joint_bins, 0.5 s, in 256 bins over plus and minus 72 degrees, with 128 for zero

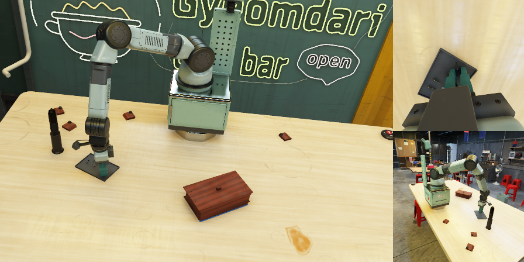R joints 63 64 27 100 -50 30 -110, 350 -348 776, -1 4 -100, 96 28 0, 13. Camera 1511 -35 1917, -79 2 -61, -4 99 9

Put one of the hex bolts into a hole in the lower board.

128 128 128 128 128 128 128 1
